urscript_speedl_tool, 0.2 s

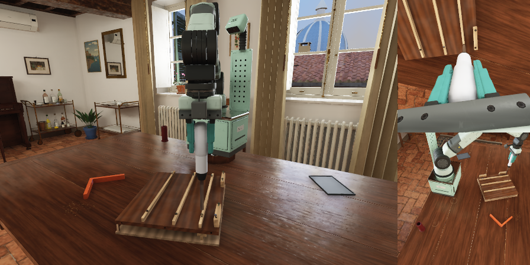R 5 161 493, 1 100 2, 99 -1 -11, 34. Camera 406, 0 24 97, 100 1 0

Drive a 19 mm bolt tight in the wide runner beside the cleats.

speedl(in_tool([-0.001, 0.000, 0.022, 0.00, 0.00, 0.00]), a=5)
rq_move(255)
